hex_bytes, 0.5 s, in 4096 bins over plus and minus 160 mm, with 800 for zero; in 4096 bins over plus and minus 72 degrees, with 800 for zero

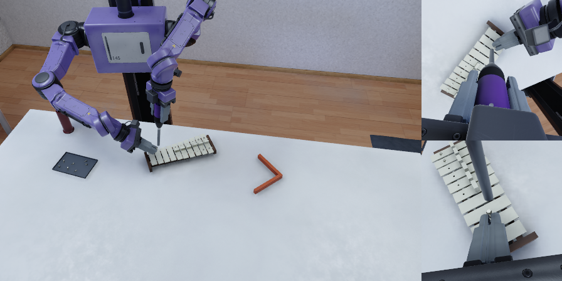R -232 972 897, 75 67 1, 1 0 -100, 2. L -185 789 893, -15 99 -1, -72 -11 68, 37. Base. Camera 1040, -1 72 70, 100 1 0

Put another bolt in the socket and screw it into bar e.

8168017F0800800800FFF8027F3836800800800B64800800800
